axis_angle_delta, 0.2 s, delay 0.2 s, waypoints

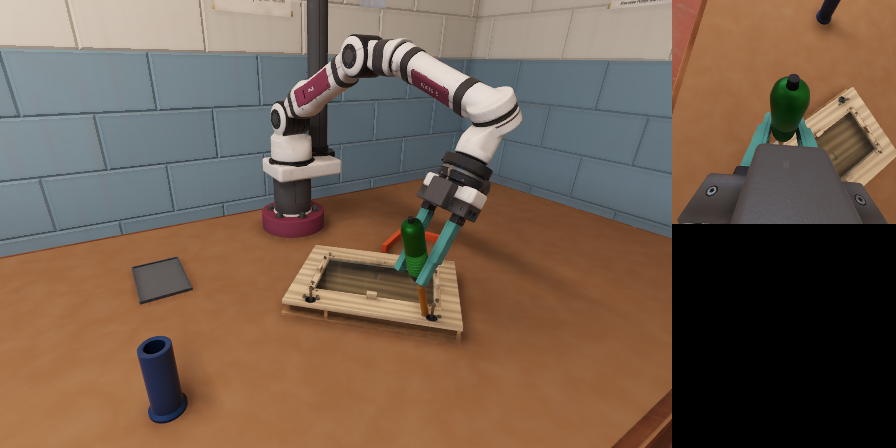R 534 -56 148, -1 -47 -88, -99 -12 8, 32. Camera 873 -397 426, -78 48 -40, 52 86 2

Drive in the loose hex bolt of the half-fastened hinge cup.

position: -0.1 -0.1 0.2; rotation: -0.96 -0.06 -0.26 0.5; gripper: 0.0
